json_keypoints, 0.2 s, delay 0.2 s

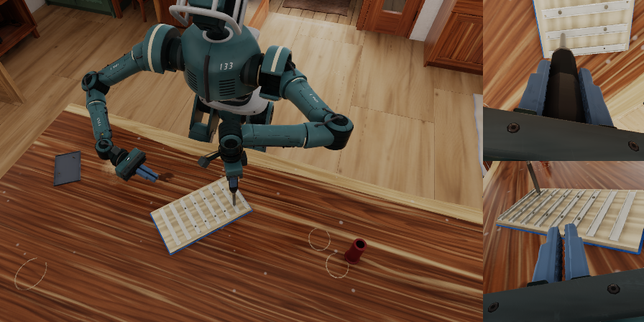R 431 -109 83, 17 97 -18, 99 -17 1, 5. L 410 178 178, 1 0 -100, -86 -50 0, 28. Base. Camera 978 407 1072, -57 -20 -80, -32 95 -1
{"right": {"points": [411.1, -225.1, 104.6, 418.7, -106.6, 83.0, 443.6, -110.8, 83.2]}, "left": {"points": [409.8, 178.4, 298.0, 389.5, 166.2, 177.9, 431.4, 190.6, 178.1]}, "base": [0.0, 0.0, 0.000]}

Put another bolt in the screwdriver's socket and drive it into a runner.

{"right": {"points": [410.8, -225.1, 104.5, 417.3, -106.4, 82.8, 444.5, -111.1, 83.1]}, "left": {"points": [408.1, 177.8, 294.5, 399.8, 172.8, 174.5, 417.1, 182.9, 174.6]}, "base": [0.0, -0.1, 0.000]}
